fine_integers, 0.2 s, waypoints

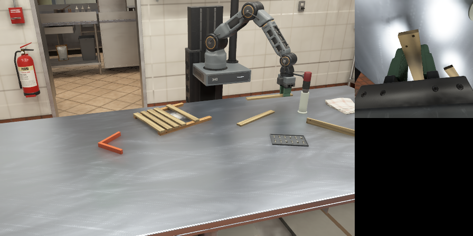R 477 256 67, 1 1 -100, 100 -4 1, 26. Base. Camera 1923 -716 638, -89 22 -40, 25 97 -2
47667,25554,6744,22665,21721,270,2632,0,0,0

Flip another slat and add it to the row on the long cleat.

48225,21016,9535,21209,23172,133,27,-24,0,2
